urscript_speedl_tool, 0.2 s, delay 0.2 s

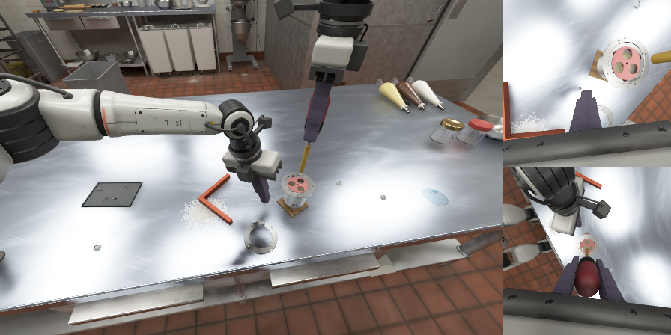R 127 226 338, 0 100 0, 38 0 93, 36. L 39 442 323, 27 96 0, 86 -24 -45, 0. Base. Head 0 45. Camera 499, 0 71 71, 100 0 0

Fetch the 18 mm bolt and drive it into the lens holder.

speedl(in_tool([0.000, 0.000, 0.000, 0.00, 0.00, 0.00]), a=5) # right
rq_move(204) # right
speedl(in_tool([-0.009, -0.004, 0.042, 0.45, -0.15, -0.44]), a=5) # left
rq_move(255) # left
set_base([0.000, 0.000, 0.00])
set_head([0.00, 0.00])
